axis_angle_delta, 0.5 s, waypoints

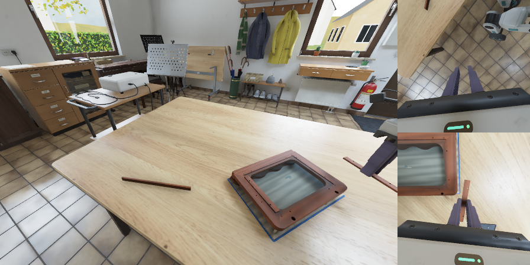R 448 -508 119, 0 0 -100, 25 -97 0, 15. L 315 445 153, 0 0 -100, -93 -38 -1, 25. Base. Camera 159 0 442, 84 0 -55, 0 -100 0

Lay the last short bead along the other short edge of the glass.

right position: -1.6 -1.4 0.0; rotation: -0.02 -0.15 -0.99 1.9; gripper: 1.1
left position: 1.3 -1.0 0.0; rotation: -0.06 0.08 -0.99 1.8
base: 0.0 0.0 13.6
